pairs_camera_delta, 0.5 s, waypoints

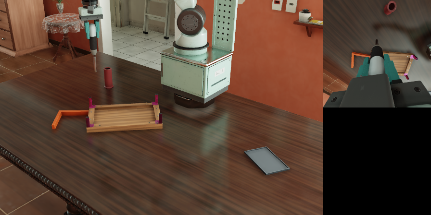R -306 -322 1728, 0 89 46, 93 -17 33, 32. Camera 815, 0 -89 -46

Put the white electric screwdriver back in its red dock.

position x=+34 y=-62 z=+122 rotation rx=+0.2 ry=+19.9 rz=+10.1 grip=-32
